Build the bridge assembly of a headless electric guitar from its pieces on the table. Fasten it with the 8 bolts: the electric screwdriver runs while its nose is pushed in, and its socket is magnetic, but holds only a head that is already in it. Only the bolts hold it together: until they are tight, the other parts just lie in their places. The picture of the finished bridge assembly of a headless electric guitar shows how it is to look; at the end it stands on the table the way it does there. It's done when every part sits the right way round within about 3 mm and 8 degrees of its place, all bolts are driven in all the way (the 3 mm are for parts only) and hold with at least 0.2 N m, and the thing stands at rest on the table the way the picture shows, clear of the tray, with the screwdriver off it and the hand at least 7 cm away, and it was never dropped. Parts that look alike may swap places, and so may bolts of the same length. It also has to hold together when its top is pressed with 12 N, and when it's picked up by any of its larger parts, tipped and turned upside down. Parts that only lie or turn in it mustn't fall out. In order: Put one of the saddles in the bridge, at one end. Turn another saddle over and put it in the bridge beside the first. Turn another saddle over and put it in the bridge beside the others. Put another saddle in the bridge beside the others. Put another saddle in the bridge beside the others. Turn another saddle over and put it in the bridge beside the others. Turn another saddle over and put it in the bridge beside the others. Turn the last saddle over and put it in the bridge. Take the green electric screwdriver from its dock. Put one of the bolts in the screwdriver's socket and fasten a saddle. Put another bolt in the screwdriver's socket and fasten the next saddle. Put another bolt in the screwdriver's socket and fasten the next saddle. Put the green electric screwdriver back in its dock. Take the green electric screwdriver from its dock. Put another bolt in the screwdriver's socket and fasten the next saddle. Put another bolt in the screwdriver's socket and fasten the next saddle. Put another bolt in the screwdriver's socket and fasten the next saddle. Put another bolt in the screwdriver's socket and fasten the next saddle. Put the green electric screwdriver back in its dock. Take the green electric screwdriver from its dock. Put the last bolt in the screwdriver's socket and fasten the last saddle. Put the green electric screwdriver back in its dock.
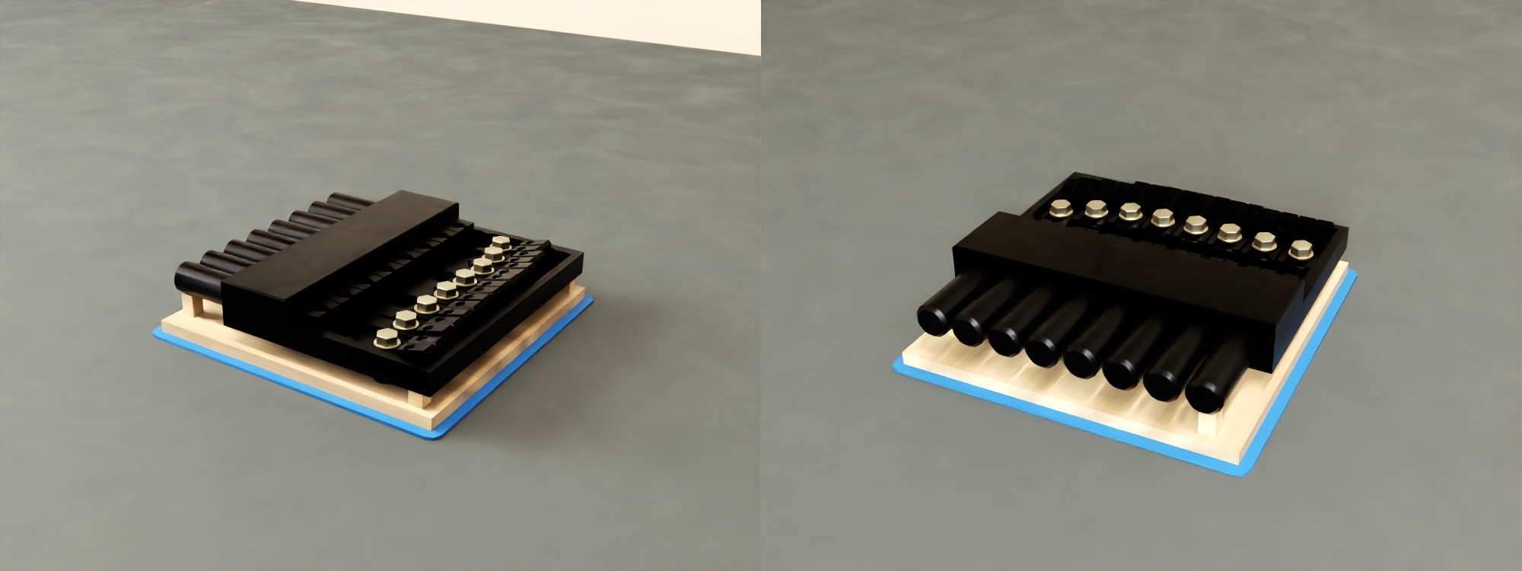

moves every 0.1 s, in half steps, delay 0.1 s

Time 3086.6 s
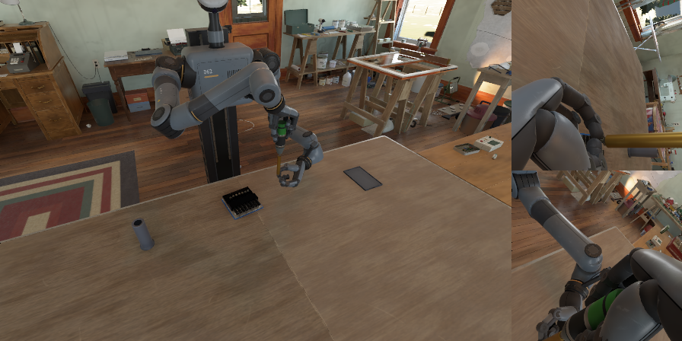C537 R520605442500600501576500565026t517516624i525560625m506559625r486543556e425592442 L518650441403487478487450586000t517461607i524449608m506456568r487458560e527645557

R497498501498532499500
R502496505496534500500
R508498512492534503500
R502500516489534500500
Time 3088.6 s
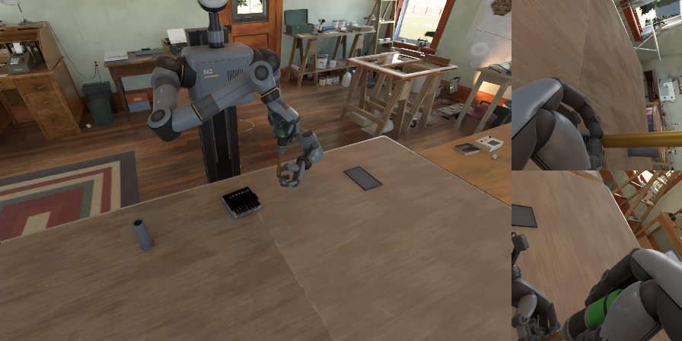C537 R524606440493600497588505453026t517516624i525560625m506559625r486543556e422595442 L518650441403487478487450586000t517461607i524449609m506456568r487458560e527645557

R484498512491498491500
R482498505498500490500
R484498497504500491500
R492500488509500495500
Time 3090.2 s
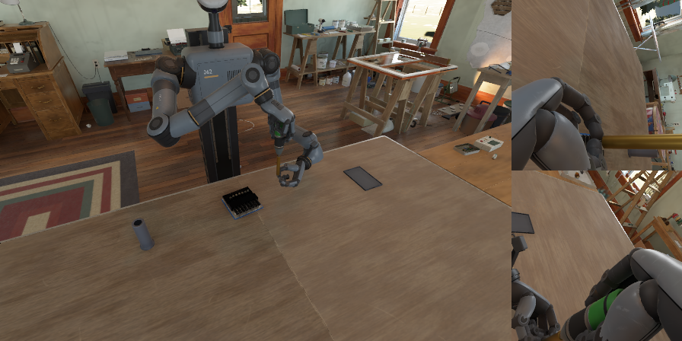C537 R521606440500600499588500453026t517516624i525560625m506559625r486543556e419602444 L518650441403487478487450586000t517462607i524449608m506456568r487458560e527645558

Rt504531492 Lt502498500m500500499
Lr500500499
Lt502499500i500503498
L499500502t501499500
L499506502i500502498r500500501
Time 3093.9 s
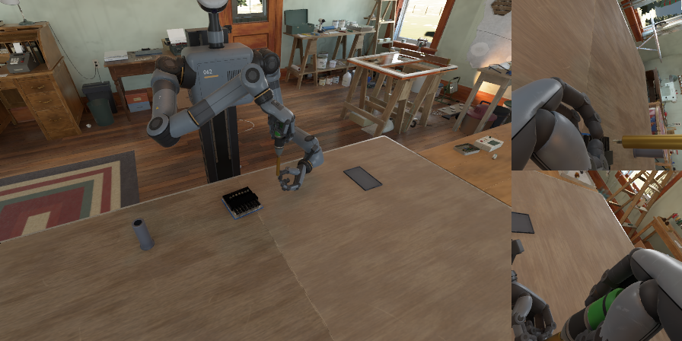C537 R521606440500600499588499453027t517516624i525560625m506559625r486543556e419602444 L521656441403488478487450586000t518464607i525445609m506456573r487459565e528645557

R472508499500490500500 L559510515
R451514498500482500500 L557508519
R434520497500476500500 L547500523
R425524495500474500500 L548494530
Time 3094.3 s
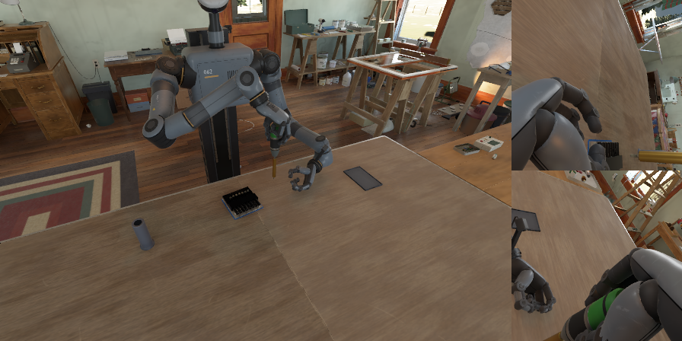C537 R516608439500600499591499460027t517516624i525560625m506559625r486543556e413604445 L533657445403487478487450586005t518469607i525439609m506456575r487459566e532644557

R424524495499472502500t503530492 L562490538
R424524493499472502500 L571490542
R426526494502472501500 L576492545
R424526493502472501500 L576494547
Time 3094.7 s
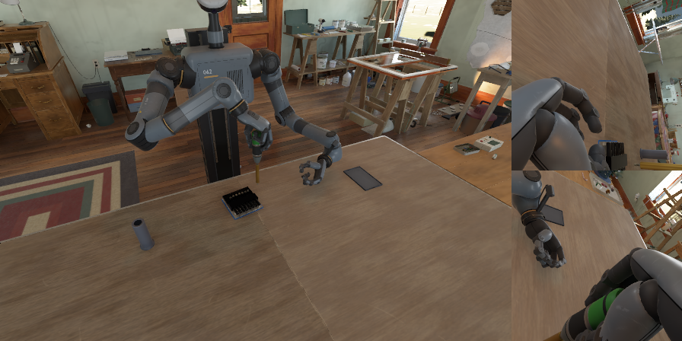C537 R500614438500600498598499479026t517517624i525560625m506559625r486543556e395608449 L545656452403488478486450586005t518469607i525439609m506456575r487459567e538642560

R425524491499472502500 L570492544
R423524492499474502500m500485492 L562492538
R424524493502474501500 L551492529
R433522494502476501500 L531494518
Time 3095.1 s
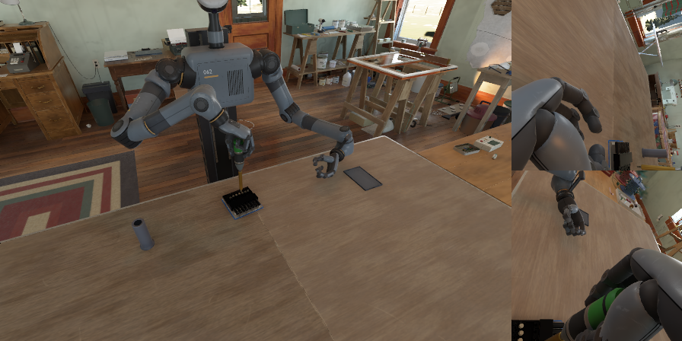C537 R483620437501600498600499499026t517517624i525560625m506559625r486543556e379609456 L560654461403488478486450586005t518469607i525439609m506456575r487459567e544639562

R446518494500480500500 L512498507
R465518495499488502500
R486520496
R499518497
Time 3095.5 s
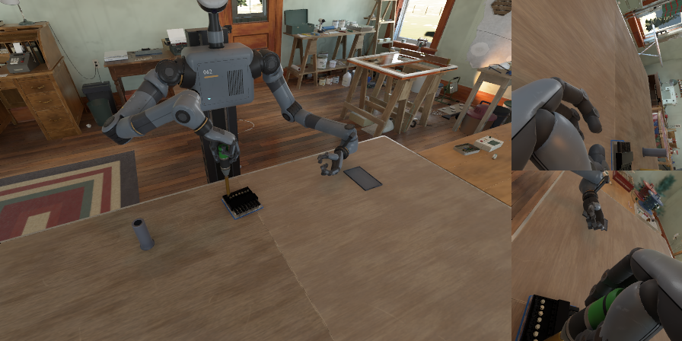C537 R471624436501600498599499514026t517517624i525560625m506559625r486543556e370609462 L564654463403488478487451586005t518469607i525439609m506456575r487459567e546638562

R503514499502500501500
R502506501
R499500502
R499498502
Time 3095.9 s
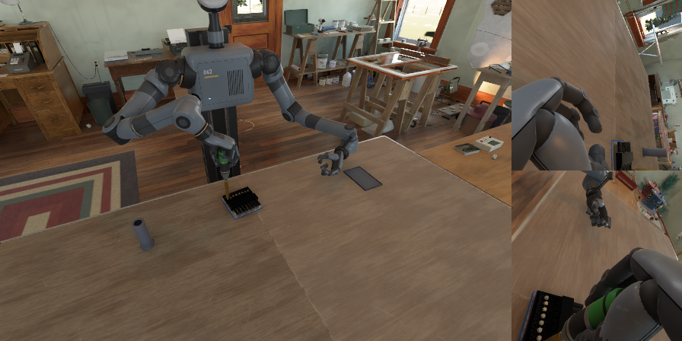C537 R471628435501600499599499514026t517517624i525560625m506559625r486543556e370610462 L565654463403488478487450586005t518469607i525439609m506456575r487459567e546638562

hold
hold
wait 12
Ri499485494
hold
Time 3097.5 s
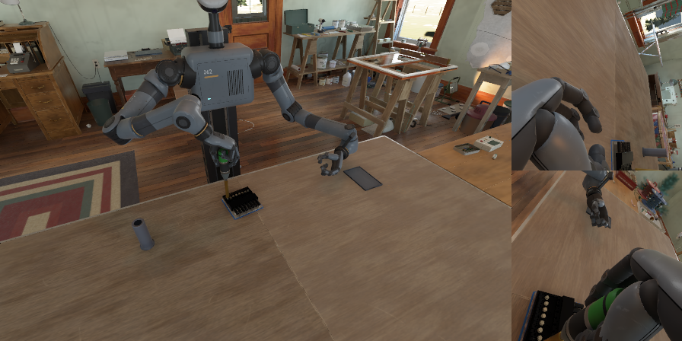C537 R471628435501600499599500514026t517517624i525560625m506559625r486543556e370610463 L564654463403488478487450586005t518469607i525439609m506456575r487459567e546638562

hold
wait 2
Ri499486495
hold
hold
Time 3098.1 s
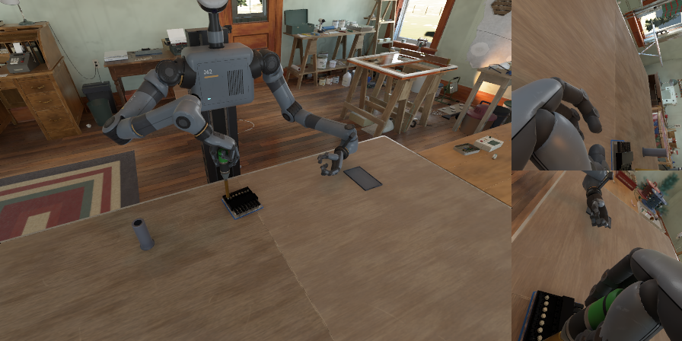C537 R471628435501600499599500514026t517516624i525560625m506559625r486543556e370610463 L564654463403488478487450586005t518469607i525439609m506456575r487459567e546638562

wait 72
Ri499485494
hold
hold
hold
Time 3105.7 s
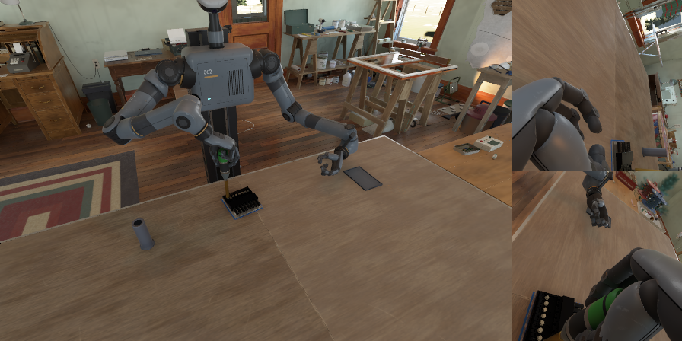C537 R471628435501600499599500514026t517516624i525560625m506559625r486543556e370610463 L564654463403488478487450586005t518469607i525439609m506456575r487459567e546638562

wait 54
Ri499486495
hold
hold
hold
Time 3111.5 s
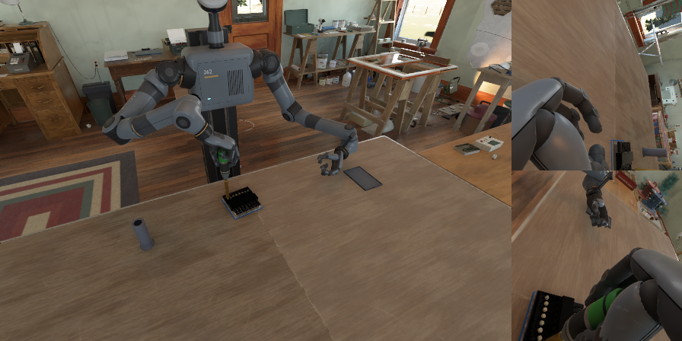C537 R471628435501600499599500514026t517517624i525560625m506559625r486543556e370610463 L564654463403488478487450586005t518469607i525439609m506456575r487459567e546638562

hold
hold
hold
hold
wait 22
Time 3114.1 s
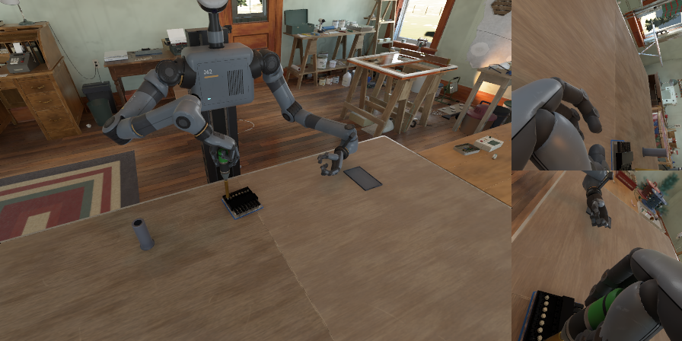C537 R471628435501600499599500514026t517517624i525560625m506559625r486543556e370610463 L564654463403488478487450586005t518469607i525439609m506456575r487459567e546638562

hold
hold
Ri499485494
hold
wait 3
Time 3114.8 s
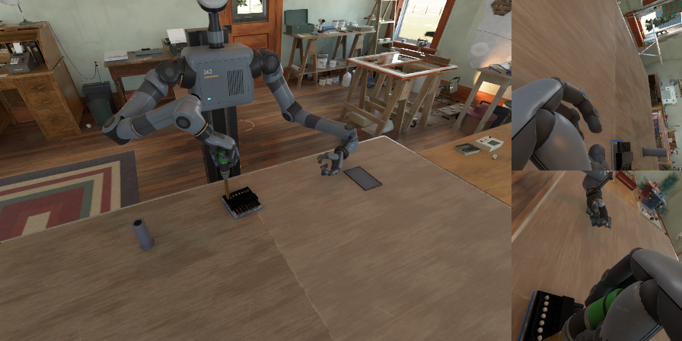C537 R471628435501600499599500514026t517516624i525560625m506559625r486543556e370610463 L564654463403488478487450586005t518469607i525439609m506456575r487459567e546638562

hold
R499500502
R499502502
R500504500
R500504500
hold
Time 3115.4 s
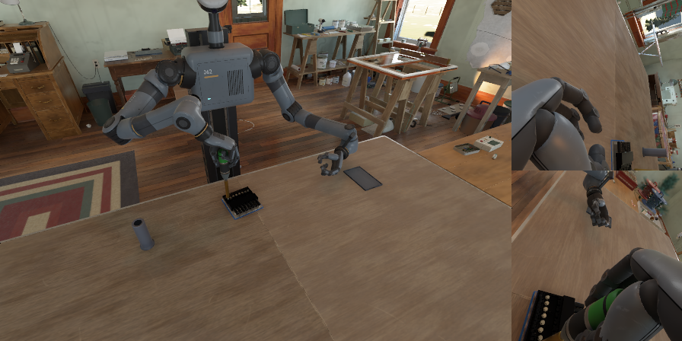C537 R471629435501600499599500514026t517516624i525560625m506559625r486543556e369610463 L564654463403488478487450586005t518469607i525439609m506456575r487459567e546638562

hold
R499498502
hold
R500500500
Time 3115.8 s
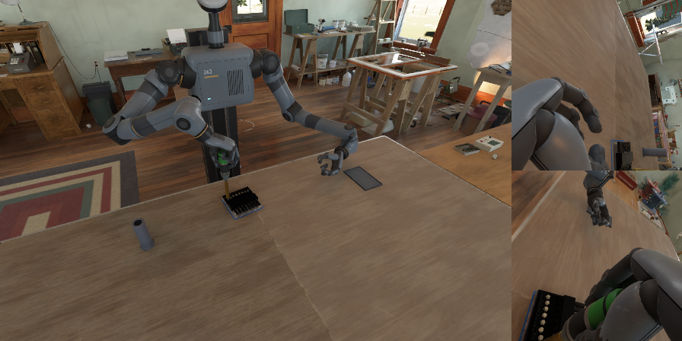C537 R471629435501600499599500514026t517516624i525560625m506559625r486543556e369610463 L564654463403488478487450586005t518469607i525439609m506456575r487459567e546638562

R500500500
R500498500i499486495
hold
hold
R499498502
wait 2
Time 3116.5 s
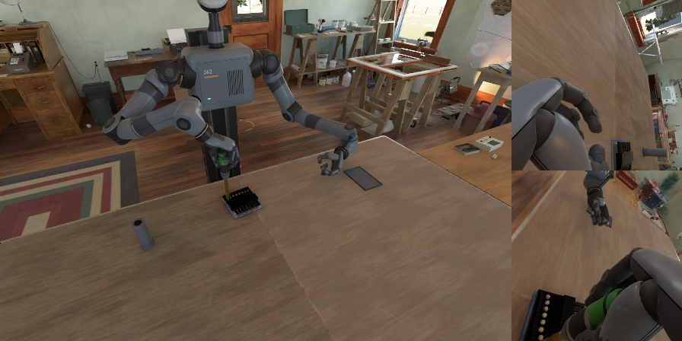C537 R471629435501600499599500514026t517516624i525560625m506559625r486543556e369610463 L564654463403488478487450586005t518469607i525439609m506456575r487459567e546638562

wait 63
R498498499
R497498497
R496498494
R495498496
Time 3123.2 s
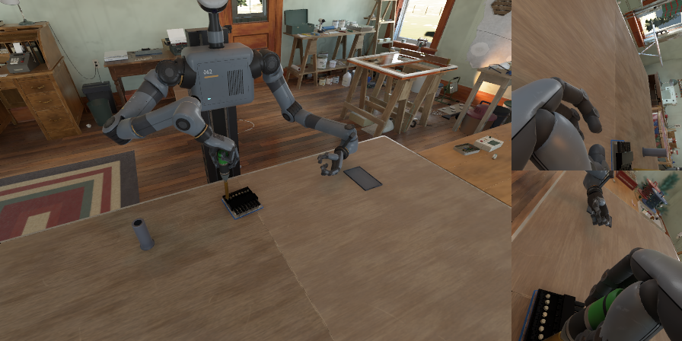C537 R471629435501600499599500514026t517516624i525560625m506559625r486543556e369610463 L564654463403488478487450586005t518469607i525439609m506456575r487459567e546638562

hold
R500498500
hold
hold
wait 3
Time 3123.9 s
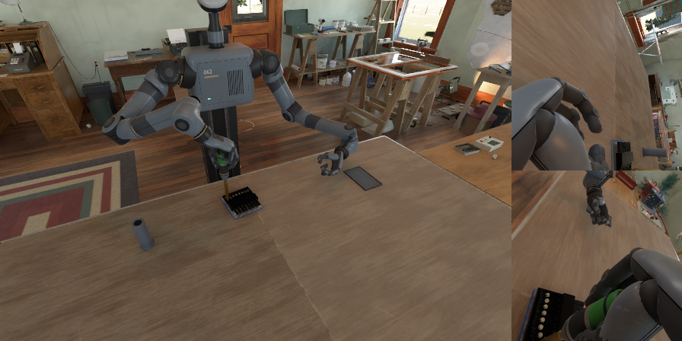C537 R471629434501600499599499514026t517516624i525560625m506559625r486543556e369610463 L564654463403488478487450586005t518469607i525439609m506456575r487459567e546638562

R500500500
hold
hold
R499498502
R500498504
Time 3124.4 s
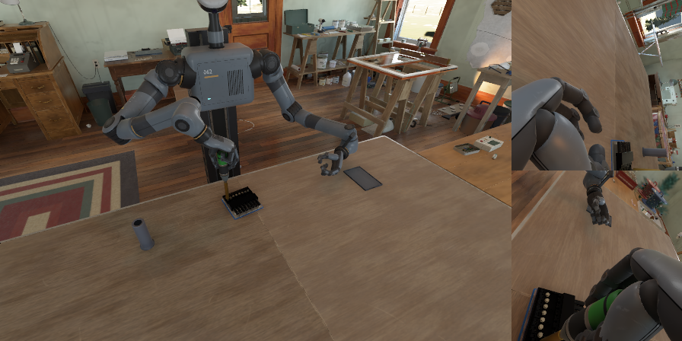C537 R471630434501600499599499514026t517516624i525560625m506559625r486543556e369610463 L564654463403488478487450586005t518469607i525439609m506456575r487459567e546638562

hold
R502498505
hold
hold
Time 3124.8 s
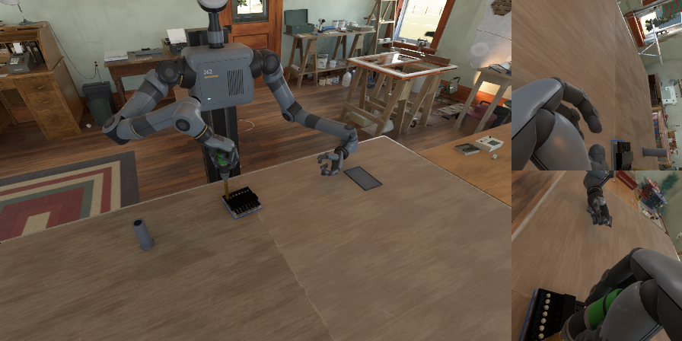C537 R471630435501600499599499514026t517516624i525560625m506559625r486543556e369610463 L564654463403488478487450586005t518469607i525439609m506456575r487459567e546638562

hold
hold
Re492482494
hold
hold
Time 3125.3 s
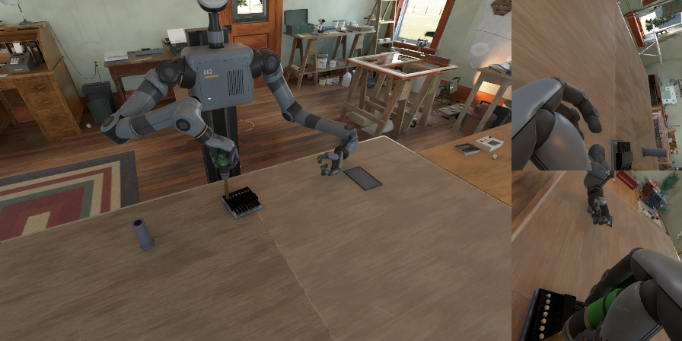C537 R471630435501600499599500514026t517516624i525560625m506559625r486543556e368609463 L564654463403488478487450586005t518469607i525439609m506456575r487459567e546638562

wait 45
Ri499485494
Ri499485494
hold
hold
hold
hold
hold
hold
hold
hold
hold
hold
hold
hold
hold
hold
R500498500
R500500500
R501500503
hold
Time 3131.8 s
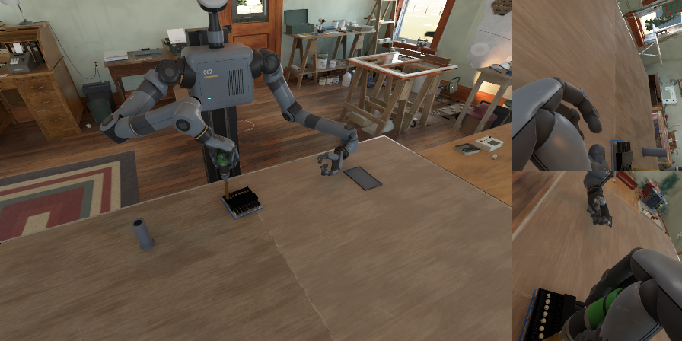C537 R471630435501600499599500514026t517516624i525559625m506559625r486543556e368608463 L564654463403488478487450586005t518469607i525439609m506456575r487459567e546638562

R501500503
R502502501
R500502500
R500502500
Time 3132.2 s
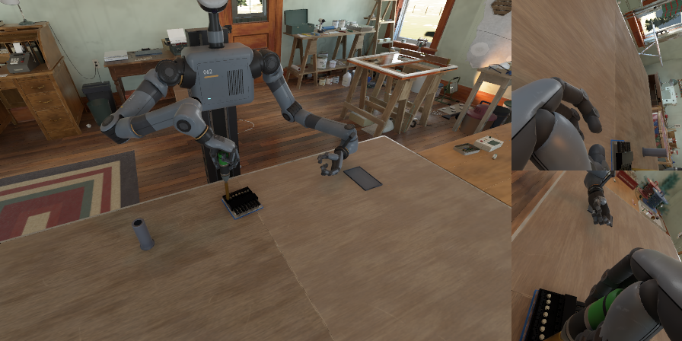C537 R471631435501600499599500514026t517516624i525560625m506559625r486543556e368609463 L564654463403488478487450586005t518469607i525439609m506456575r487459567e546638562

hold
R500500500
R500498500
Rm500486493
hold
R499498502
Rt502530493
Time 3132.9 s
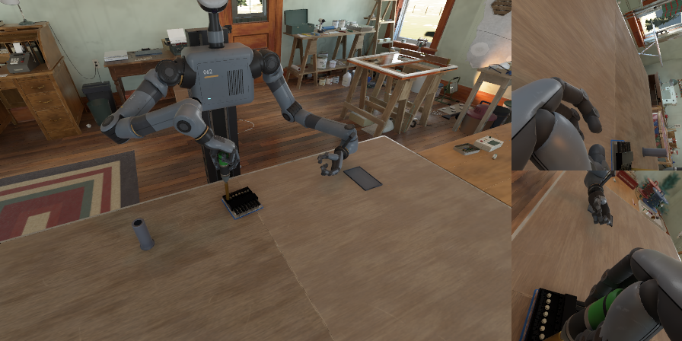C537 R471631435501600499599500514026t517516624i525559625m506559625r486543556e368609463 L564654463403488478487450586005t518469607i525439609m506456575r487459567e546638562

hold
hold
hold
hold
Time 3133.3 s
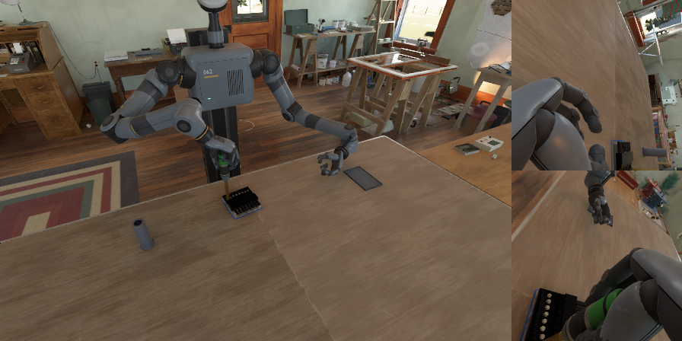C537 R471631435501600499599500514026t516516624i525559625m506559625r486543556e368609463 L564654463403488478487450586005t518469607i525439609m506456575r487459567e546638562

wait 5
Rt504531493
hold
hold
Rt503531492
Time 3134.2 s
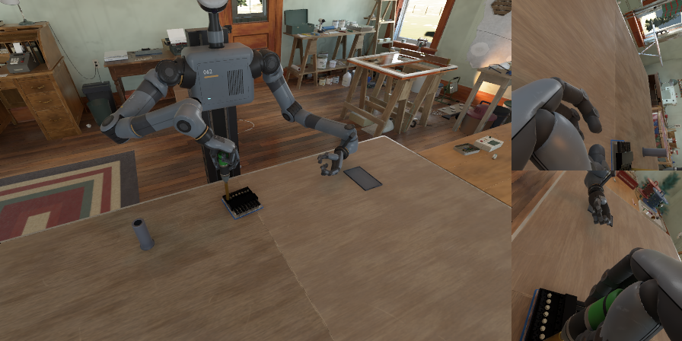C537 R471631435501600499599500514026t517516624i525559625m506559625r486543556e368609463 L564654463403488478487450586005t518469607i525439609m506456575r487459567e546638562

hold
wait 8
Rt504531492
hold
hold
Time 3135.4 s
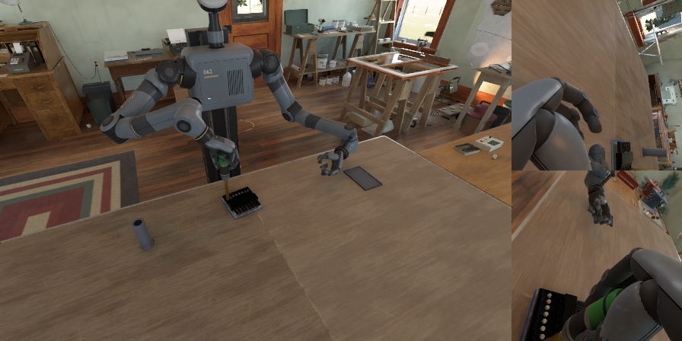C537 R471631435501600499599500514026t517516624i525559625m506559625r486543556e368609463 L564654463403488478487450586005t518469607i525439609m506456575r487459567e546638562

hold
hold
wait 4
Rt502530493
Rt502530492
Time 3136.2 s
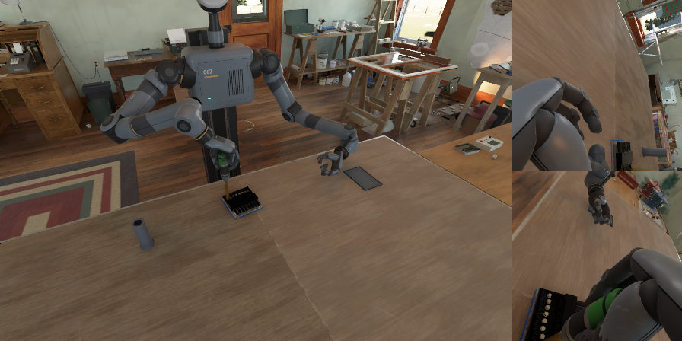C537 R471631435501600499599500514026t518516624i525560625m506559625r486543556e368609463 L564654463403488478487450586005t518469607i525439609m506456575r487459567e546638562

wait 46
Ri499486495
hold
hold
hold
hold
hold
hold
hold
hold
hold
hold
hold
hold
hold
hold
hold
R500500500
R500502500
R499504502
R499506502
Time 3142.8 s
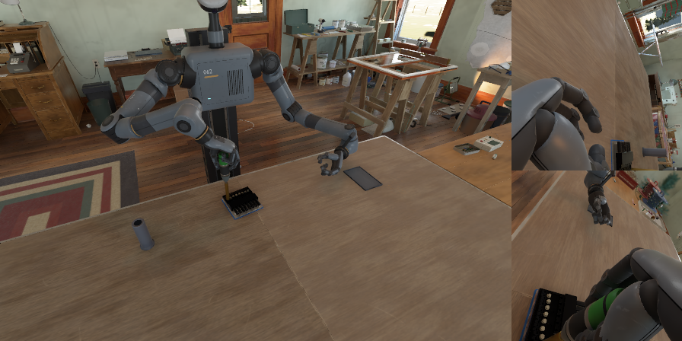C537 R471631435501600499599500514026t517517624i525560625m506559625r486543556e368609463 L564654463403488478487450586005t518469607i525439609m506456575r487459567e546638562

R500508500
hold
R499508497
hold
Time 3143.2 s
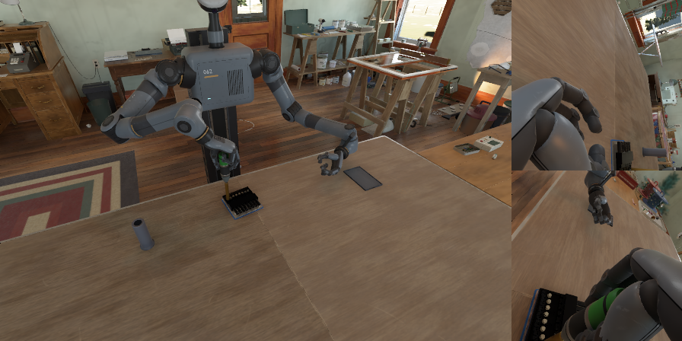C537 R471632436501600499599500514026t517517624i525560625m506559625r486543556e368609463 L564654464403488478487450586005t518469607i525439609m506456575r487459567e546638562

hold
R499506502
R499508502
hold
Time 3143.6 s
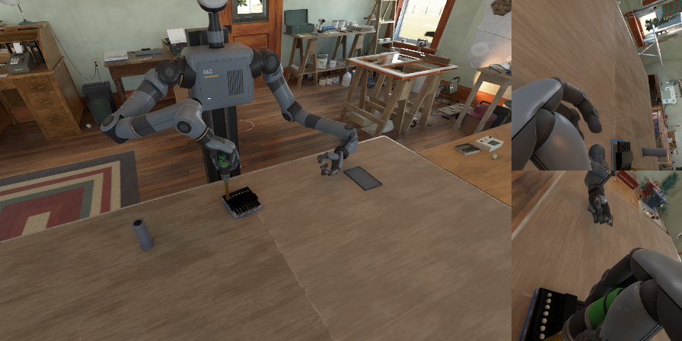C537 R471632435501600498599500514026t517517624i525560625m506559625r486543556e368609463 L564654464403488478487451586005t518469607i525439609m506456575r487459567e546638562

hold
R498506499m500485493
hold
R498508499
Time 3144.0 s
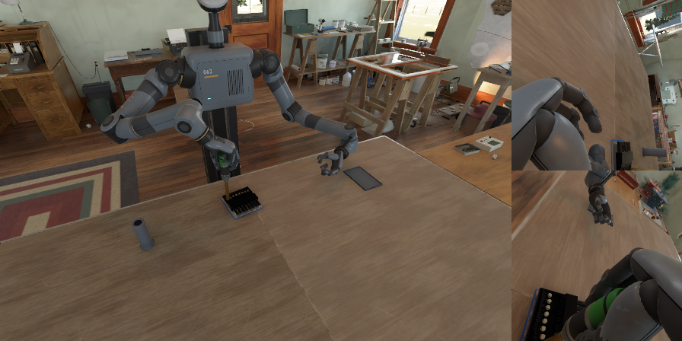C537 R471632436501600498599500514026t517517624i525560625m506559625r486543556e368609463 L564654464403488478487451586005t518469607i525439609m506456575r487459567e546638562

R499510497
hold
hold
hold
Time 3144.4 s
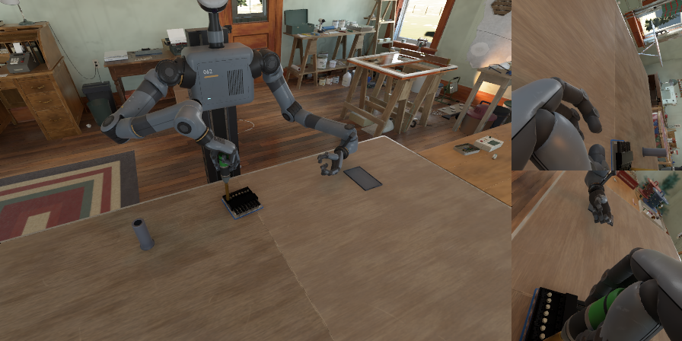C537 R471632435501600498599499514026t517517624i525560625m506559625r486543556e368609463 L564654464403488478487451586005t518469607i525439609m506456575r487459567e546638562

R498508499
hold
hold
R498508499
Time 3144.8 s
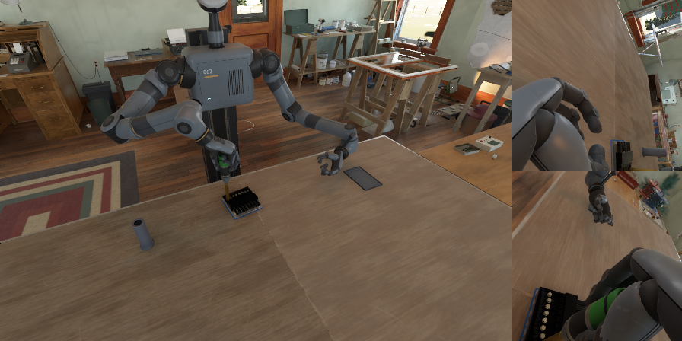C537 R471633435501600498599499514026t517517624i525560625m506559625r486543556e368609463 L564654464403488478487451586005t518469607i525439609m506456575r487459567e546638562

R498510499
hold
hold
hold
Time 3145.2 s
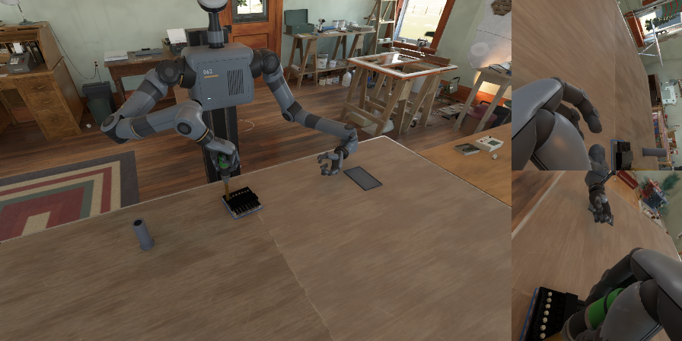C537 R471633435501600498599499514026t517517624i525560625m506559625r486543556e368609463 L564654464403488478487451586005t518469607i525439609m506456575r487459567e546638562

R498510499
hold
R499510502
hold
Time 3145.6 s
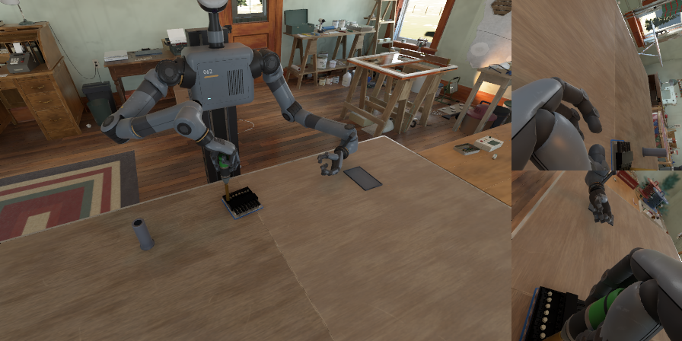C537 R471633435501600498599499514026t517517624i525560625m506559625r486543556e368609463 L564654464403488478487451586005t518469607i525439609m506456575r487459567e546638562

hold
Rt508531493
Rt513532493i500489496
R499508497t509532493
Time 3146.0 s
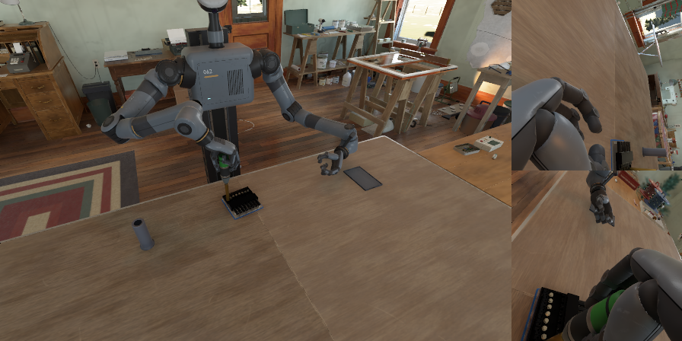C537 R471633436501600498599499515026t513516623i524558625m506559625r486543556e368609463 L564654464403488478487451586005t518469607i525439609m506456575r487459567e546638562

Ri499487495m500486493
Rt503531492
R500508500500500500500
hold
